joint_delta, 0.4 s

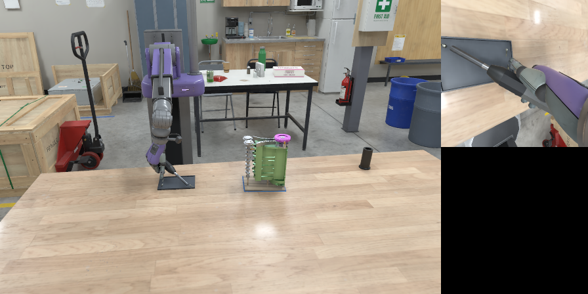R joints -2 76 165 -10 -83 52, 640 10 33, -49 30 -82, 46 -70 -54, 0, tips 65 96 79, 21 46 90, 5 38 85, -11 35 80, -28 42 75. Torso joints 679. Base. Camera 1826 120 659, -90 10 -42, 11 99 -1

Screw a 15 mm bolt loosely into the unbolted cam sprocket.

R494502499496494511500t500500500i500498495m500499495r500499496l500500499
